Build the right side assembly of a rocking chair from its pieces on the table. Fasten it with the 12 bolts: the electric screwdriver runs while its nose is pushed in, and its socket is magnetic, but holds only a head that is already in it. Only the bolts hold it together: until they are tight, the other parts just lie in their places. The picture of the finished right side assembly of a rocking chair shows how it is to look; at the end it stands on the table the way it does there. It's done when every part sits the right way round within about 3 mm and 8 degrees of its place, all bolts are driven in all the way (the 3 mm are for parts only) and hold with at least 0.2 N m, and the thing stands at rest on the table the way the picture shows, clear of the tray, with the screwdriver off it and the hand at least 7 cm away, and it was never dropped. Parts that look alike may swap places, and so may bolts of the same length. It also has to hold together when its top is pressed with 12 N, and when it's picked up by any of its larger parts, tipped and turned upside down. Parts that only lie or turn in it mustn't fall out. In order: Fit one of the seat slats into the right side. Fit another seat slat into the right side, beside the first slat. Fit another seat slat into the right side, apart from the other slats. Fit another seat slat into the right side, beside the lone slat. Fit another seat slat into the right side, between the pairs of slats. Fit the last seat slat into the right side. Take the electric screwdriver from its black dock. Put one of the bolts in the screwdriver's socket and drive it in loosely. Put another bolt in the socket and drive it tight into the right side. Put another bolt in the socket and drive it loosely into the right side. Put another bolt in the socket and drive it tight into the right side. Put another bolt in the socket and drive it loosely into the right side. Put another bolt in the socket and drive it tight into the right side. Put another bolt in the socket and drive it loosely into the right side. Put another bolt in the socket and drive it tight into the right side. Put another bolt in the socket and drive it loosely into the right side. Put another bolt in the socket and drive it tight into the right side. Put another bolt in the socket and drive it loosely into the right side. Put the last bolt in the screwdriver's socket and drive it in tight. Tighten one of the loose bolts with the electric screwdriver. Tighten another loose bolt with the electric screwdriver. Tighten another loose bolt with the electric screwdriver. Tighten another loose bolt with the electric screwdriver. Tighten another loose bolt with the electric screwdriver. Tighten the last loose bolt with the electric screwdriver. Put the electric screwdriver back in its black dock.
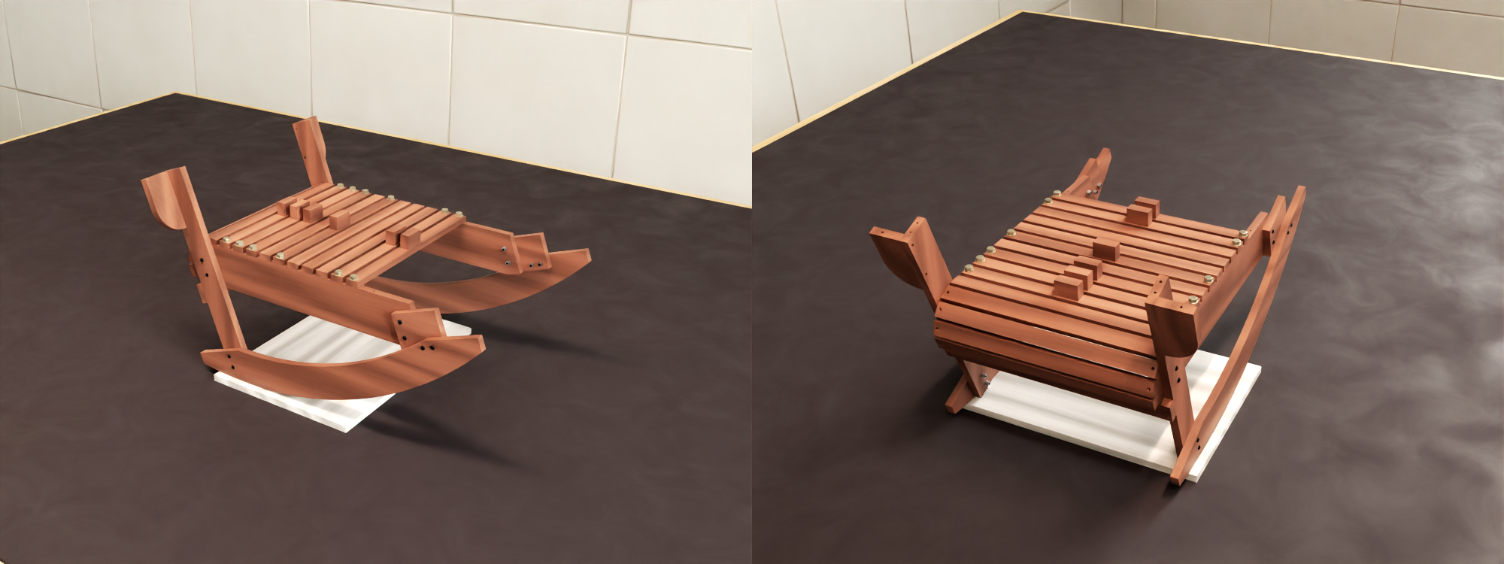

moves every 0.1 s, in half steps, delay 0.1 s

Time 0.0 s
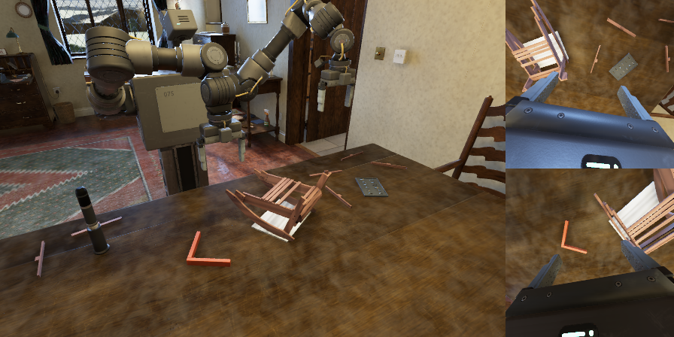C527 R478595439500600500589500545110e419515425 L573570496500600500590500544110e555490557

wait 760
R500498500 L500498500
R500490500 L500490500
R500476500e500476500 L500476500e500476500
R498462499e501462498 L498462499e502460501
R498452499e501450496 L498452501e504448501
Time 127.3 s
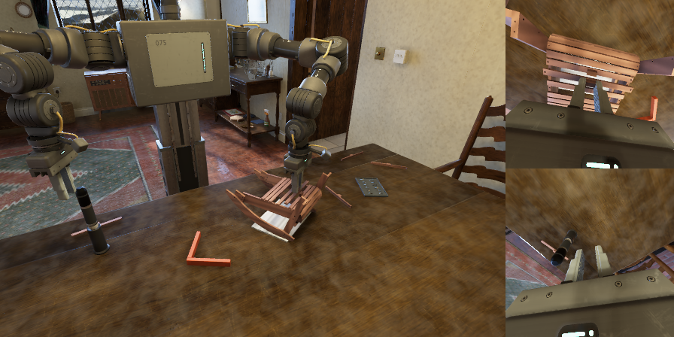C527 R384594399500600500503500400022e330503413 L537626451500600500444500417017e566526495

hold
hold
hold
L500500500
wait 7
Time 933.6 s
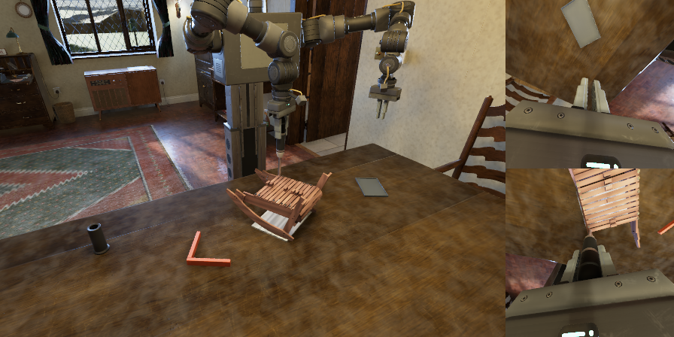C527 R525591484500600499440500420030e475489469 L635594540500600500427500568010e659499589

hold
hold
hold
R498506499
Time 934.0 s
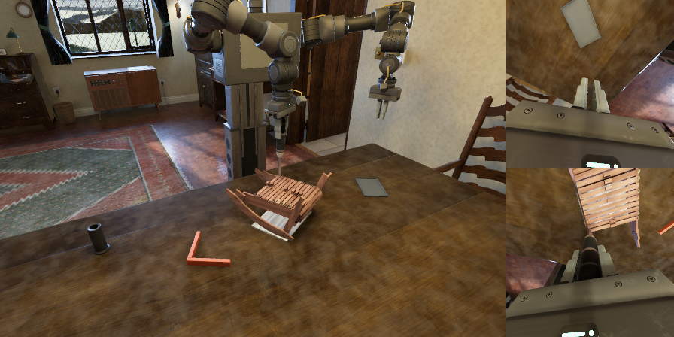C527 R525591484500600499440500420030e475489469 L635594540500600500427500568010e659499589

hold
hold
hold
R498506499
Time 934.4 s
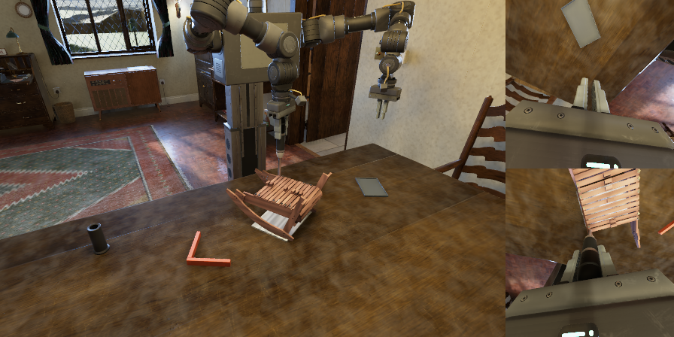C527 R525591484500600500440500420030e475489469 L635594540500600500427500568010e659499589

hold
hold
hold
R500506500
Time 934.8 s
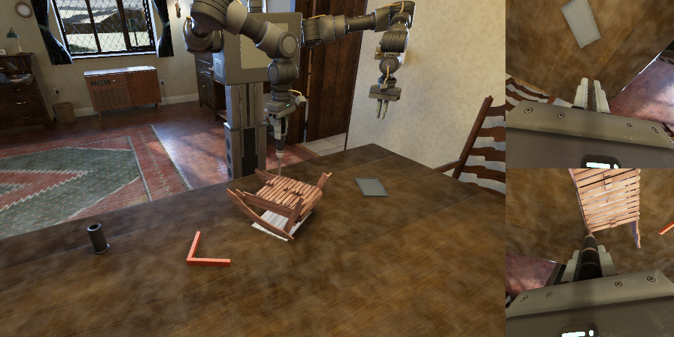C527 R525591484501600500440500420030e475489469 L635594540500600499427500568010e659499589

hold
hold
hold
R498506499
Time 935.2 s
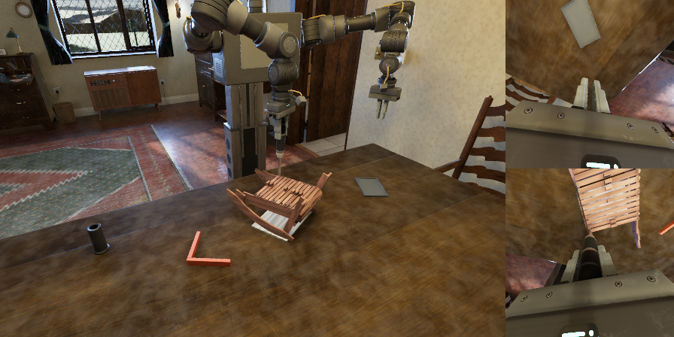C527 R525591484500600499440500420030e475489469 L635594540500600499427500568010e659499589

hold
hold
R500506500
hold
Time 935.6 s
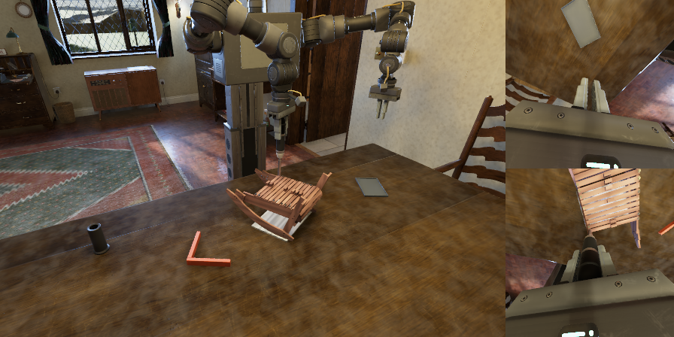C527 R525591484501600500440500420030e475489469 L635594540500600500427500568010e659499589

hold
R500506500
hold
R500506500
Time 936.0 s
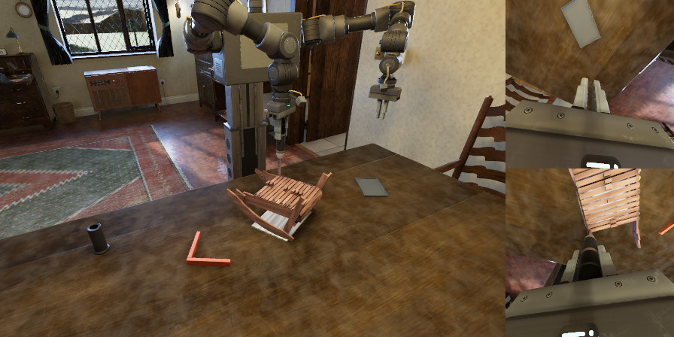C527 R525591484500600499440500420030e475490469 L635594540500600499427500568010e659499589

R500506500
hold
R500506500
hold
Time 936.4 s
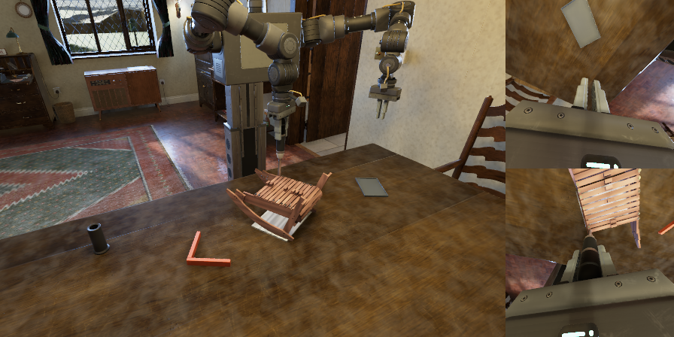C527 R525592484500600499440500420030e475490469 L635594540500600500427500568010e659499589

hold
hold
R498506499
hold
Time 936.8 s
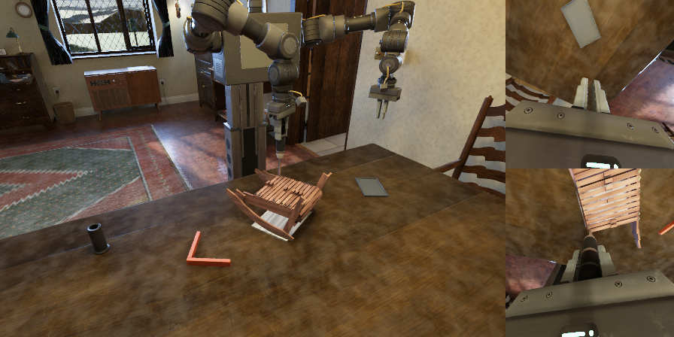C527 R525592484500600499441499419030e476490469 L635594540500600500427500568010e659499589

hold
R500506500
hold
hold
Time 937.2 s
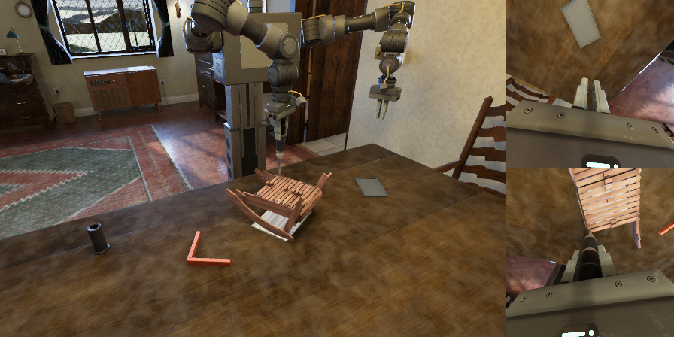C527 R525592484500600499440500420030e475490469 L635594540500600499427500568010e659499589

hold
hold
hold
hold
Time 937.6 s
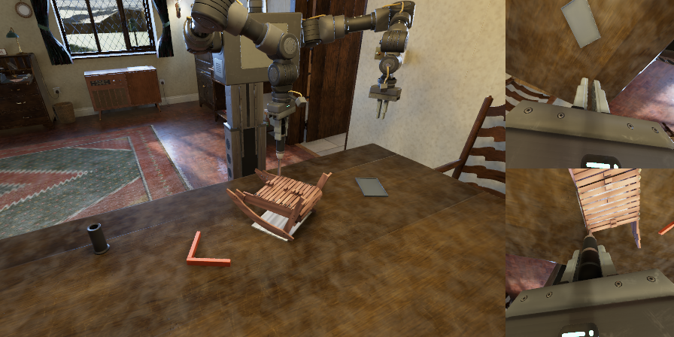C527 R525592484500600499440500420030e475490469 L635594540500600499427500568010e659499589

hold
hold
hold
hold
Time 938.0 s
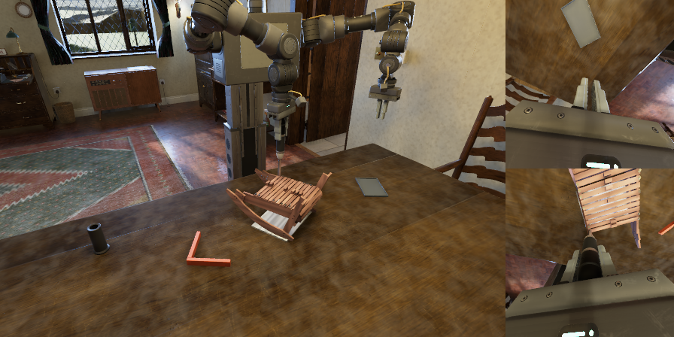C527 R525592484500600499440500420030e475490469 L635594540500600499427500568010e659499589

hold
hold
hold
hold
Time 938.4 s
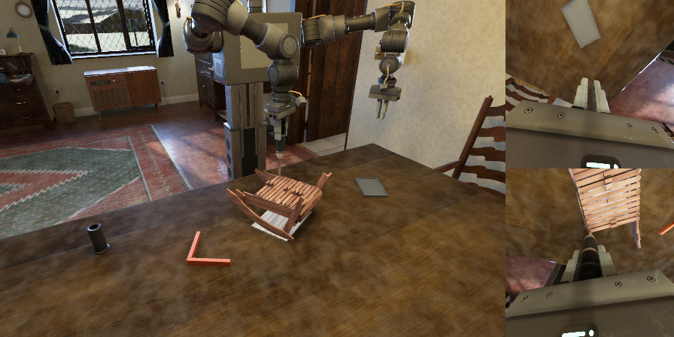C527 R525592484500600499440500420030e475490469 L635594540500600499427500568010e659499589

hold
hold
hold
hold
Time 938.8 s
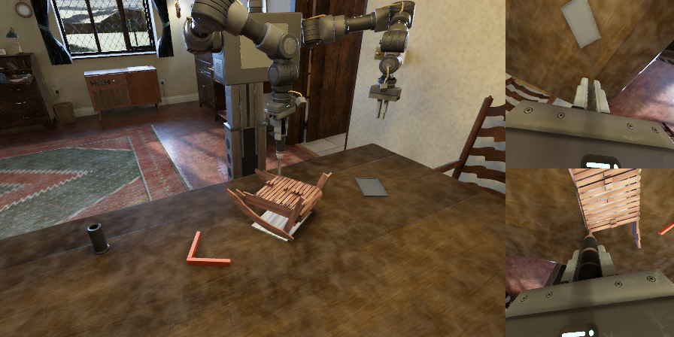C527 R525592484500600499440500420030e475490469 L635594540500600499427500568010e659499589

hold
hold
hold
hold
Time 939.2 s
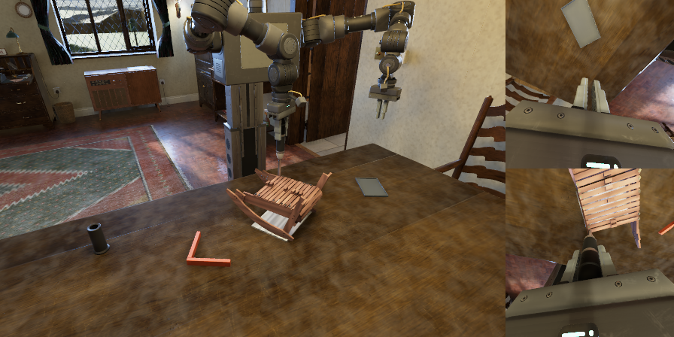C527 R525592484500600499440500420030e475490469 L635594540500600499427500568010e659499589

hold
hold
hold
hold
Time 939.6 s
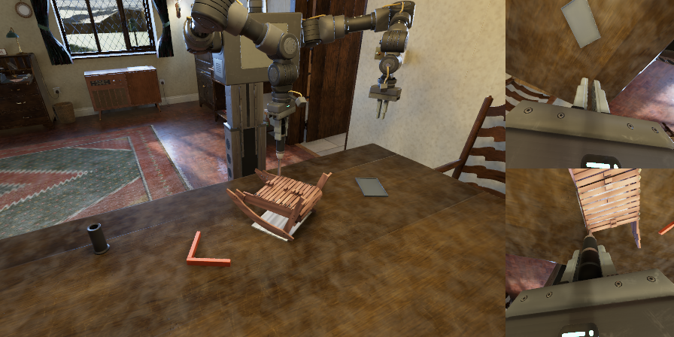C527 R525592484500600499440500420030e475490469 L635594540500600499427500568010e659499589

hold
hold
hold
hold
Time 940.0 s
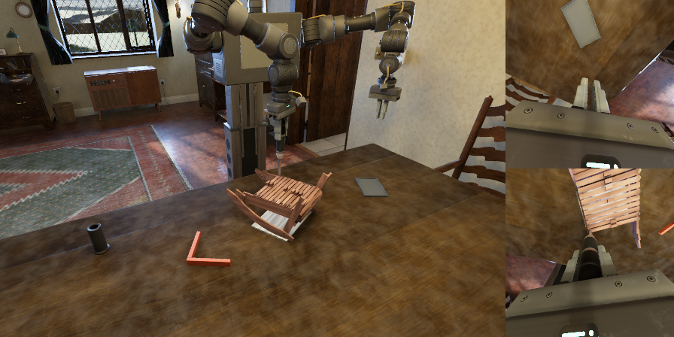C527 R525592484500600499440500420030e475490469 L635594540500600499427500568010e659499589

hold
hold
hold
hold
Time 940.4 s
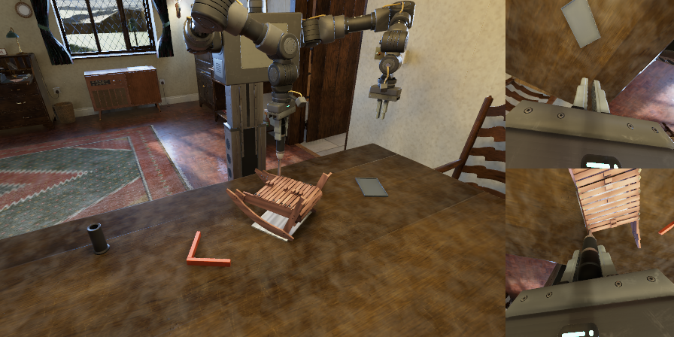C527 R525592484500600499440500420030e475490469 L635594540500600499427500568010e659499589

hold
hold
hold
hold
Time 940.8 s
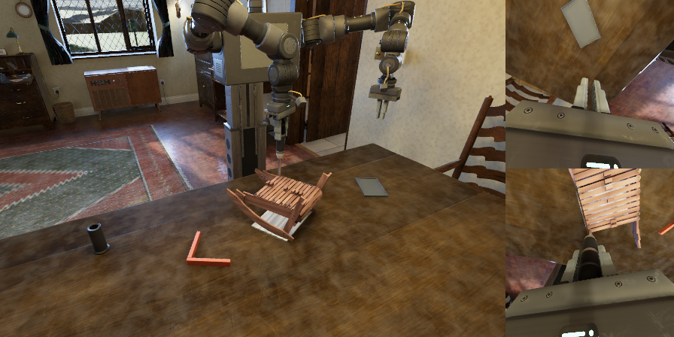C527 R525592484500600499440500420030e475490469 L635594540500600499427500568010e659499589

hold
hold
hold
hold
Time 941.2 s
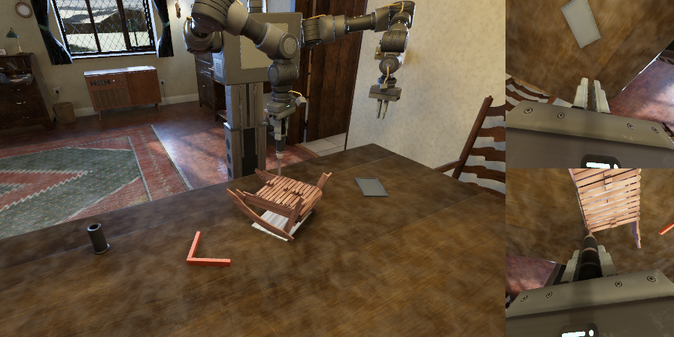C527 R525592484500600499440500420030e475490469 L635594540500600499427500568010e659499589

hold
hold
hold
hold
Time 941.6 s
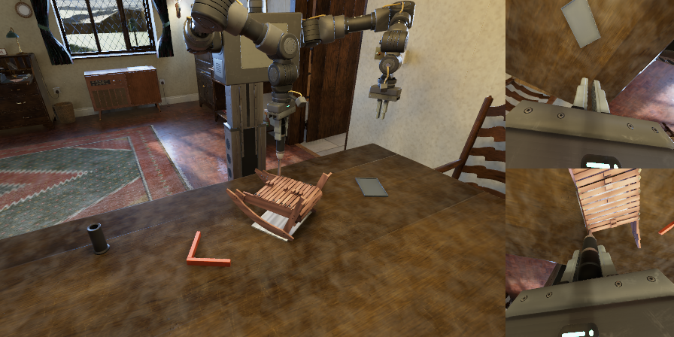C527 R525592484500600499440500420030e475490469 L635594540500600499427500568010e659499589

hold
hold
R500502500
R498498499
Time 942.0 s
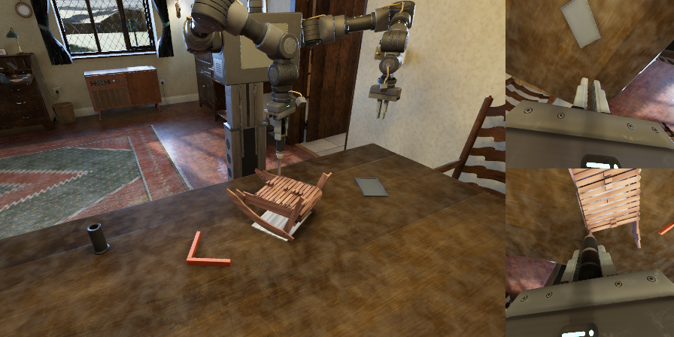C527 R525592484500600499440500420030e475490469 L635594540500600499427500568010e659499589

R488498497503500490500
R472500490506500479500
R460504487511500470500
R456506486512500466500
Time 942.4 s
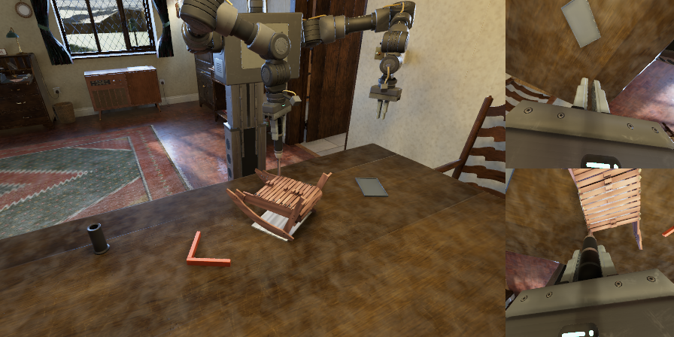C527 R522591483509600502441507420030e468490467 L636594540500600499427500568010e659499589

R456508488510500465500e363538484
R458510488509500467500 Le501504498
R457516490511500470500
R457518490511500470500
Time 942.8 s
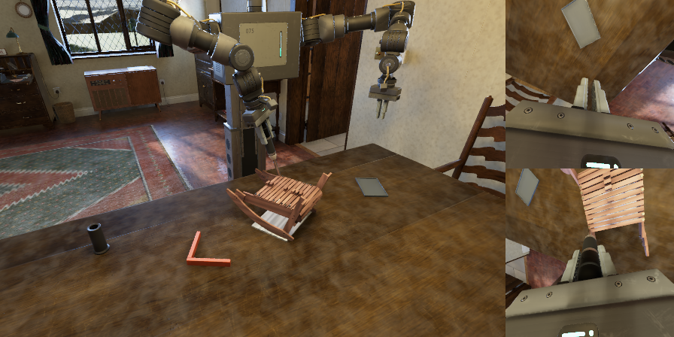C527 R513593480533594509445527421030e439498463 L635594539500600500427500568010e659499589

R467514493506500477500
R482506497503500488500
R496498499
R504494501
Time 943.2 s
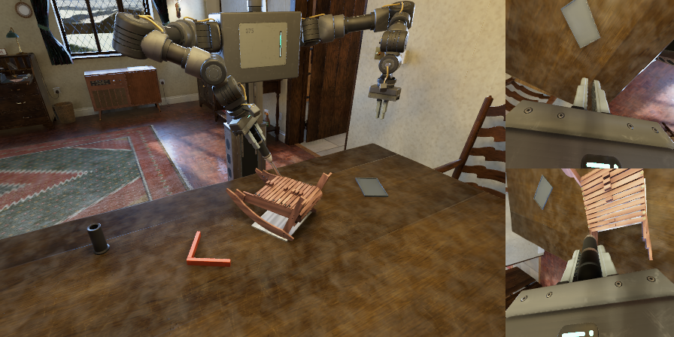C527 R507595478547588513450538422030e420507466 L635594539500600500427500568010e659499589

R504486501
R498480499
R493472494499500502500
R495468488498500508500
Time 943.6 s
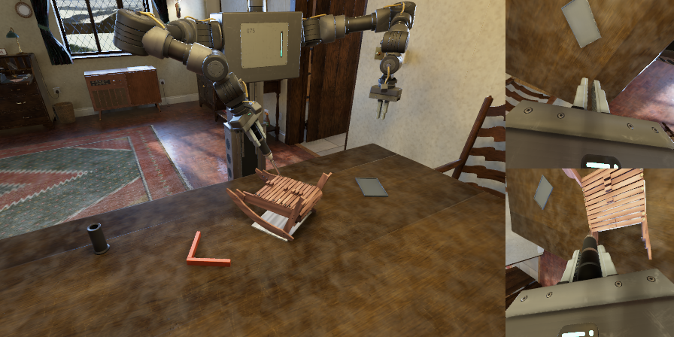C527 R507593478545588513450537422030e419505466 L636594540500600500427500568010e659499589

R498462479497500512500
R499464473496500515500e531450500
R498472468495500517500
R495482467495500517500
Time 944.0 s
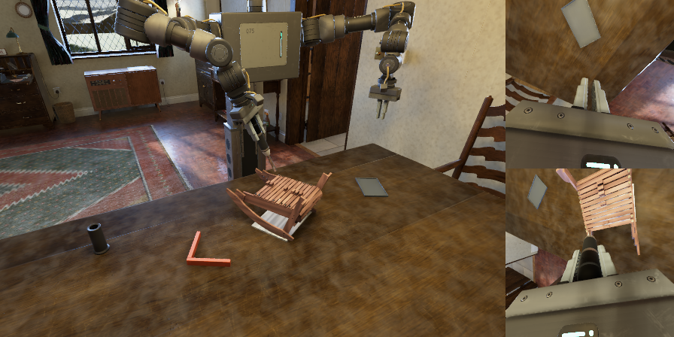C527 R506586474537592511447531421030e423497467 L636594539500600500427500568010e659499589

R491488464495500517500
R491492464493500517500
R495492465493500517500
R497492466494500515500
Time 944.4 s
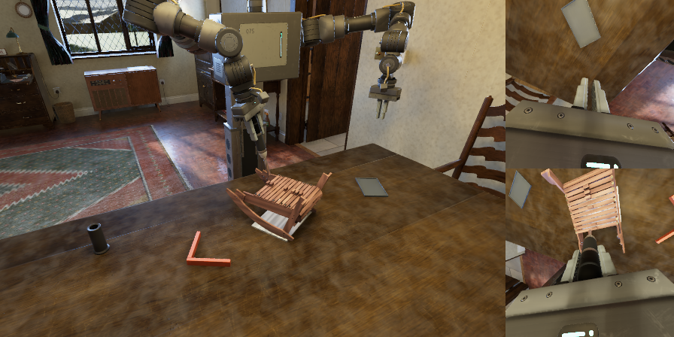C527 R505584466525597507443521420030e431491466 L635594539500600500427500568010e659499589

R497492466496500515500
R493492465495502517500
R491494464495502517500
R494496463493500517500
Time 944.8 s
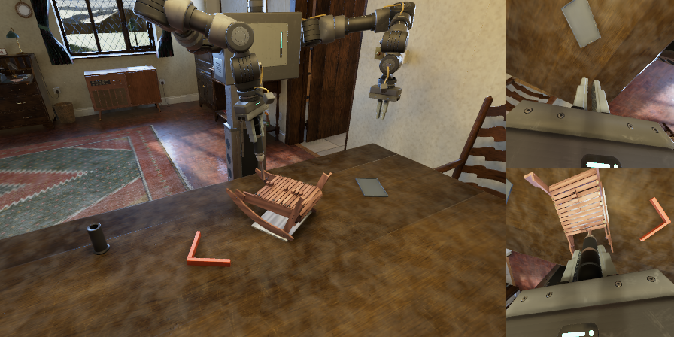C527 R504583459513599504441511420030e438487466 L636594540500600500427500568010e659499589

R495498465494498515500
R497500468494500515500
R496508478497500512500
R497516489
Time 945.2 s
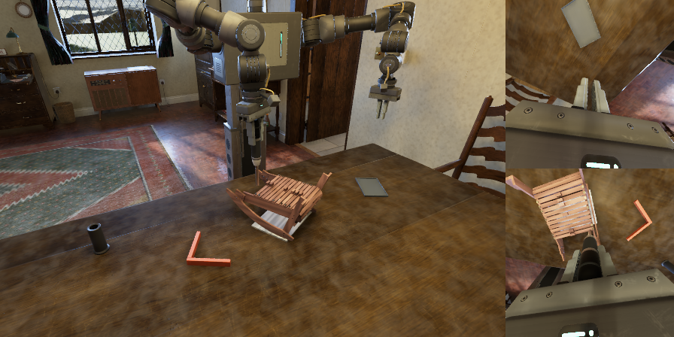C527 R503583452503600500440502420030e447485466 L636594539500600500427500568010e659499589

R495522496499500502500
R496522499
R498516501
hold
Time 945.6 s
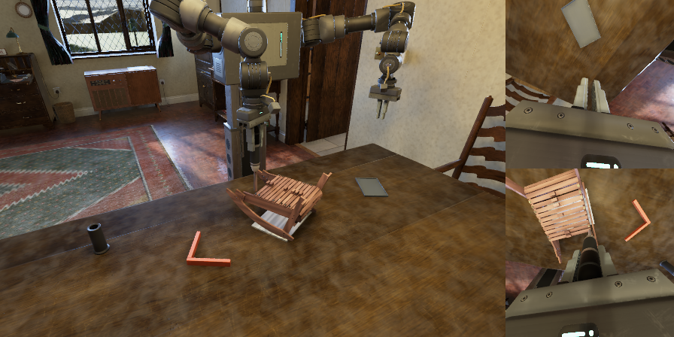C527 R502587451501600500440500420030e449488465 L635594539500600500427500568010e659499589

hold
hold
R499498502
hold
hold
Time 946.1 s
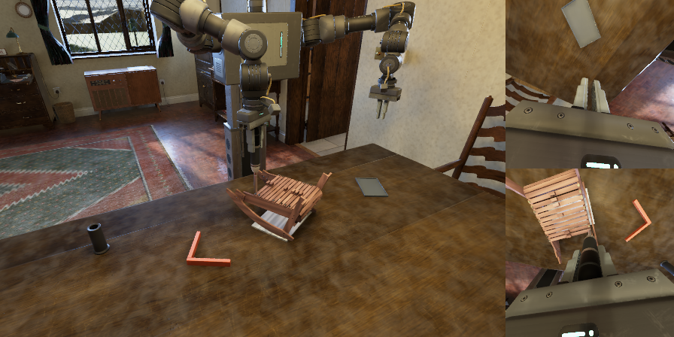C527 R502588451501600500441500420030e449489465 L636594540500600500427500568010e659499589

hold
hold
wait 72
R500498500
R502502501
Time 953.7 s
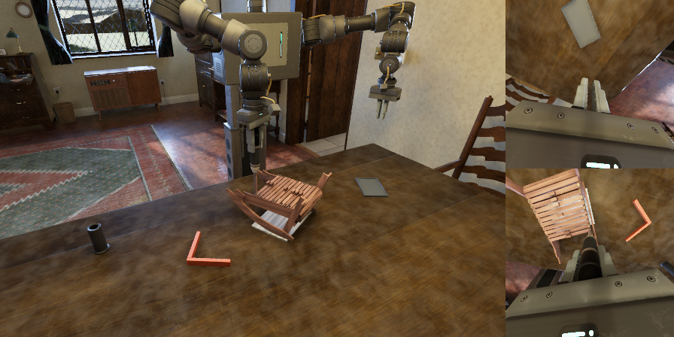C527 R502588451501600500441500420030e449489465 L635594539500600500427500568010e659499589

R502504501
R500504500
R500502500
hold
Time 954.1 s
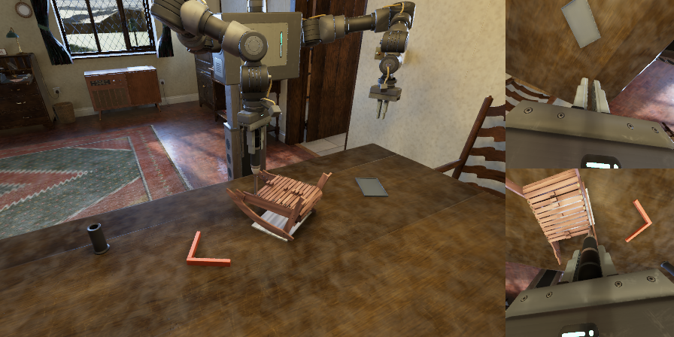C527 R503589451501600500441500420030e450490465 L636594539500600500427500568010e659499589

R499500502
hold
R500500500
R500502500
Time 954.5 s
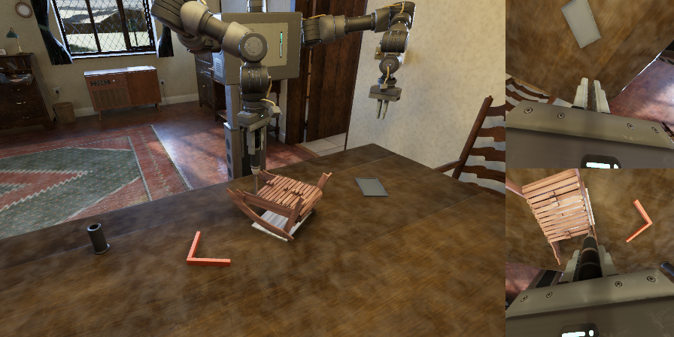C527 R503590451501600500441500420030e450490465 L635594540500600500427500568010e659499589

hold
R499504502
R499506502
R500510500e506500502
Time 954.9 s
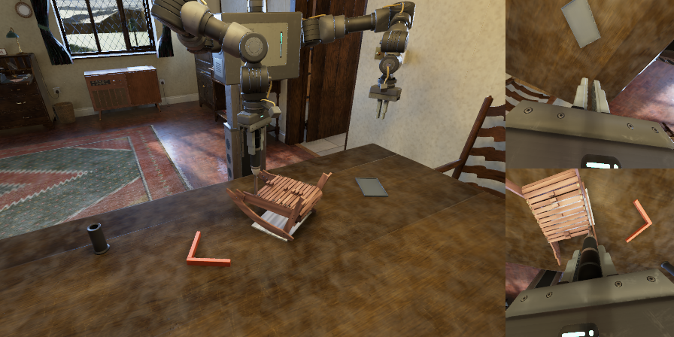C527 R503590451501600500441500420030e450490465 L635594540500600500427500568010e659499589

R500510500
R500508500
hold
R498508499
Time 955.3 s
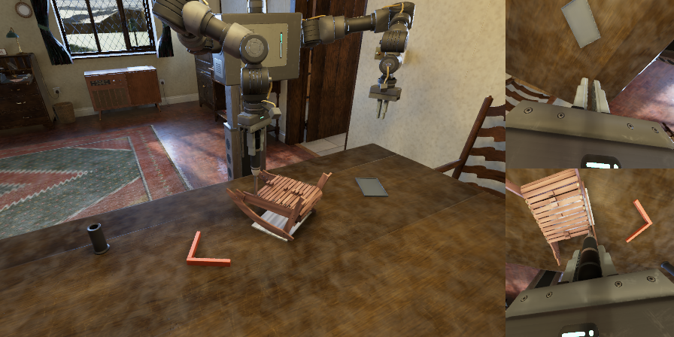C527 R503591451500600499441500420030e451490465 L636594540500600499427500568010e659500589

hold
hold
hold
R498506499
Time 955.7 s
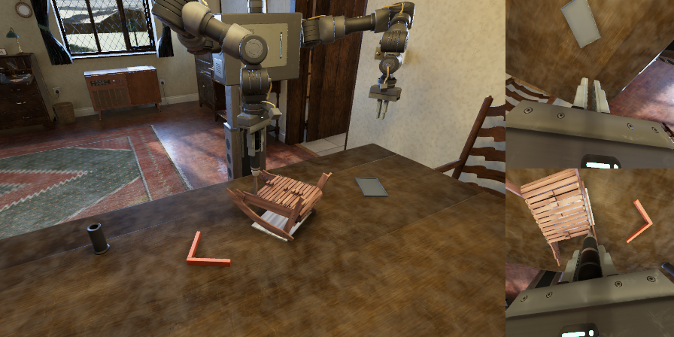C527 R503591451501600500441500420030e451490465 L635594540500600499427500568010e659500589

hold
hold
R498506499
R498508499
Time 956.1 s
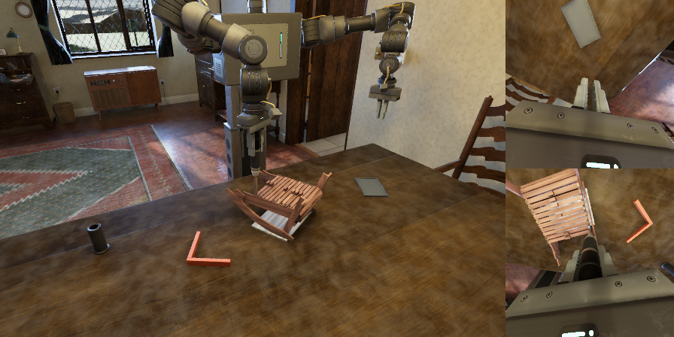C527 R503591451501600500441500420030e451490465 L635594540500600500427500568010e659500589

hold
hold
hold
R500506500
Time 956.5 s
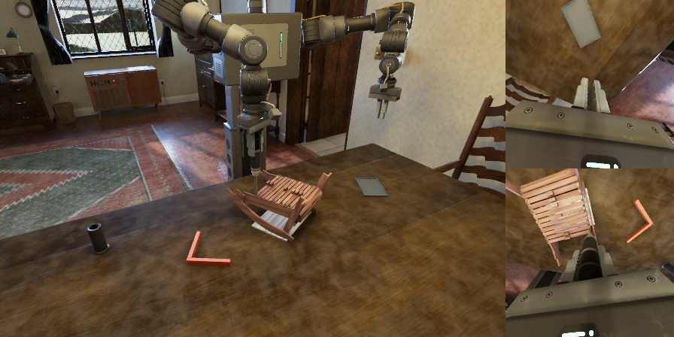C527 R502591451501600500441500420030e451490465 L635594540500600499427500568010e659500589

hold
R500508500
hold
hold
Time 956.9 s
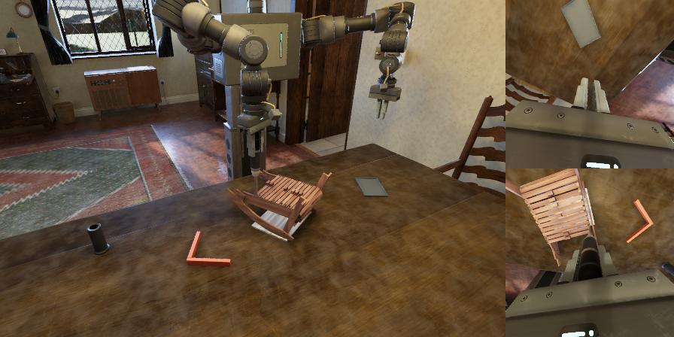C527 R503592451501600500441500420030e451490465 L635594540500600499427500568010e659500589

hold
hold
R498506499
hold
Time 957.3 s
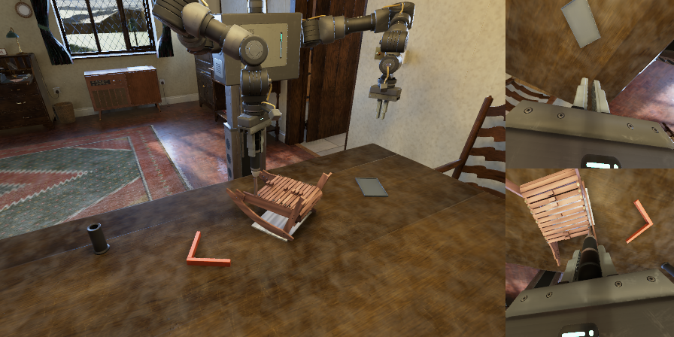C527 R503592451501600500441500419030e451490465 L635594540500600499427500568010e659500589

hold
hold
hold
hold
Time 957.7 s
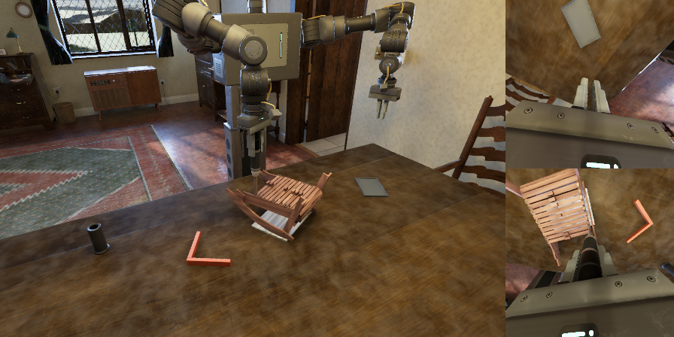C527 R503592451501600500441500420030e451490465 L635594540500600499427500568010e659500589

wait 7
R498500499
R496496499501500498500
R481498495504500487500
R464502488507500475500
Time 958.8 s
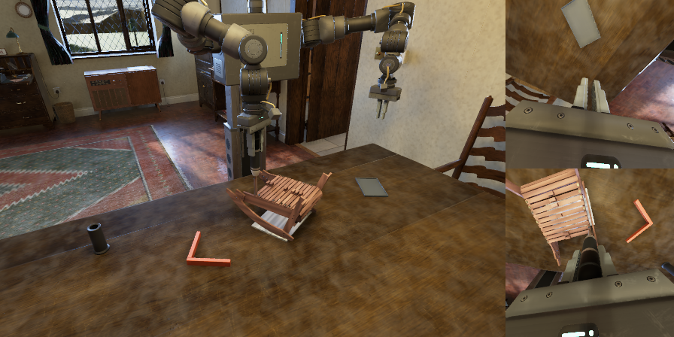C527 R502591451501600500441501420030e450490465 L636594540500600500427500568010e659500589

R454504485509502467500
R452506486509500467500
R456510488509500467500
R460512489509500469500e401552520
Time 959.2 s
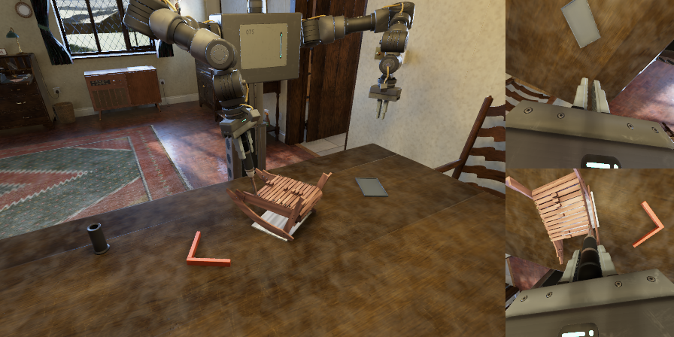C527 R494592448522597506443518420030e428495466 L635594540500600500427500568010e659500590

R460516489510500472500
R460518489508500473500
R473512492505500483500
R488504499
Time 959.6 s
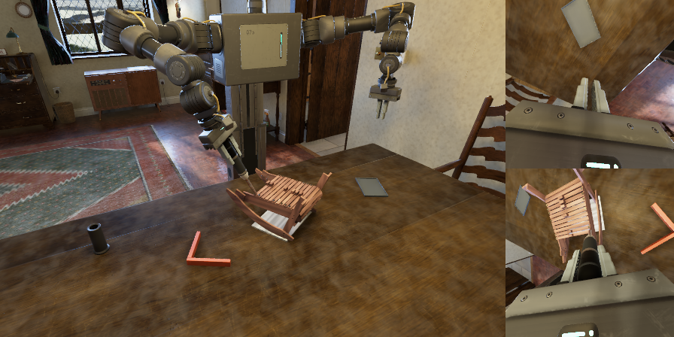C527 R486595446544589512449536422030e409505471 L636594540500600500427500568010e659500590

R500496500
R504490501
R500484500
R498478499500500500500
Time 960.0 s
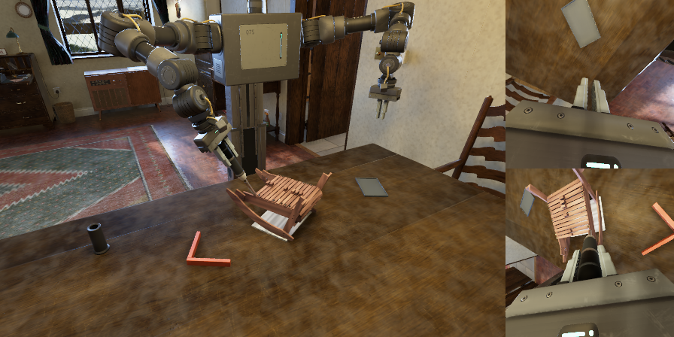C527 R484595446546588513449537422030e407506471 L635594540500600500427500568010e659500590

R508474500498500508500
R526474503495500519500
R543474508490500528500
R555476511489500532500
